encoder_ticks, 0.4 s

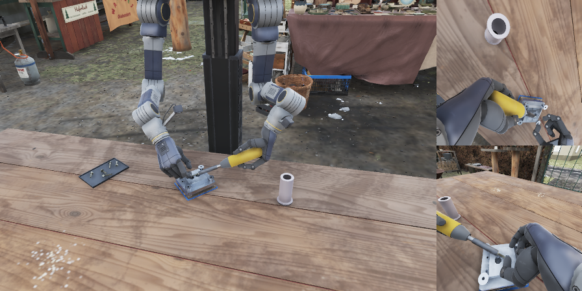R joints 8 17 -30 79 40 -56 3, 486 44 61, -20 52 -83, 93 36 0, 10, tips 18 29 107, 18 65 108, 6 43 74, -10 40 66, -21 39 59. L joints 29 2 -4 101 37 -96 81, 428 192 100, 31 -90 -31, -13 -37 92, 24, tips 15 -27 124, 24 -66 125, 6 -66 124, -10 -43 56, -21 -42 51. Torso joints 620. Base. Camera 1216 359 662, -81 -24 -54, -26 96 -4
2134,2239,1707,2945,2506,1416,2078,10,18,29,107,18,65,108,6,43,74,-10,40,66,-21,39,59,2381,2074,2004,3195,2463,958,2968,24,15,-27,124,24,-66,125,6,-66,124,-10,-43,56,-21,-42,51,620,0,0,2048

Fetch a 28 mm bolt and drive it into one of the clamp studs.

2173,2322,1741,2825,2667,1354,1927,10,18,29,106,18,64,107,6,43,74,-10,40,65,-21,39,59,2398,2101,2021,3229,2474,890,2958,9,19,-52,116,21,-50,120,5,-51,117,-11,-43,56,-21,-42,51,620,0,0,2048
